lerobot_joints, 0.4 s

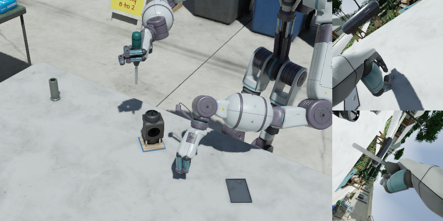R joints 40 52 -47 118 -16 -30 -16, 743 -197 376, 97 -26 -2, 26 97 1, 0, tips 47 75 129, 29 48 84, 7 47 83. L joints 31 23 -38 95 -2 -84 67, 688 162 36, 1 -1 -100, -86 -50 0, 3, tips 24 -41 133, 27 -75 135, 9 -54 93. Torso joints 564. Base. Camera 1482 913 1112, -54 -59 -60, -76 64 5
{"right_j1.pos": 39.8, "right_j2.pos": 51.8, "right_j3.pos": -46.5, "right_j4.pos": 117.8, "right_j5.pos": -16.1, "right_j6.pos": -29.5, "right_j7.pos": -16.3, "right_grip.pos": 0, "right_thumb_x.pos": 47.5, "right_thumb_y.pos": 74.5, "right_thumb_z.pos": 129.2, "right_index_x.pos": 29.4, "right_index_y.pos": 47.7, "right_index_z.pos": 83.9, "right_middle_x.pos": 7.1, "right_middle_y.pos": 47.3, "right_middle_z.pos": 83.2, "left_j1.pos": 31.4, "left_j2.pos": 22.5, "left_j3.pos": -37.8, "left_j4.pos": 94.6, "left_j5.pos": -1.7, "left_j6.pos": -83.8, "left_j7.pos": 66.5, "left_grip.pos": 2, "left_thumb_x.pos": 24.2, "left_thumb_y.pos": -41.4, "left_thumb_z.pos": 133.0, "left_index_x.pos": 26.7, "left_index_y.pos": -74.9, "left_index_z.pos": 135.1, "left_middle_x.pos": 8.8, "left_middle_y.pos": -54.1, "left_middle_z.pos": 93.1, "t1.pos": 563.7, "forward.pos": 0.0, "left.pos": 0.0, "turn_left.pos": 0.0}

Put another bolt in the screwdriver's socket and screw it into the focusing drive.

{"right_j1.pos": 40.4, "right_j2.pos": 52.1, "right_j3.pos": -46.8, "right_j4.pos": 118.1, "right_j5.pos": -15.1, "right_j6.pos": -29.9, "right_j7.pos": -16.4, "right_grip.pos": 0, "right_thumb_x.pos": 46.3, "right_thumb_y.pos": 77.6, "right_thumb_z.pos": 127.5, "right_index_x.pos": 30.4, "right_index_y.pos": 55.8, "right_index_z.pos": 73.0, "right_middle_x.pos": 6.6, "right_middle_y.pos": 55.3, "right_middle_z.pos": 73.2, "left_j1.pos": 32.2, "left_j2.pos": 16.8, "left_j3.pos": -36.3, "left_j4.pos": 90.9, "left_j5.pos": -9.4, "left_j6.pos": -94.7, "left_j7.pos": 78.5, "left_grip.pos": 2, "left_thumb_x.pos": 24.1, "left_thumb_y.pos": -40.9, "left_thumb_z.pos": 132.6, "left_index_x.pos": 26.6, "left_index_y.pos": -75.1, "left_index_z.pos": 135.6, "left_middle_x.pos": 8.8, "left_middle_y.pos": -54.1, "left_middle_z.pos": 93.4, "t1.pos": 563.3, "forward.pos": 0.0, "left.pos": 0.0, "turn_left.pos": 0.0}
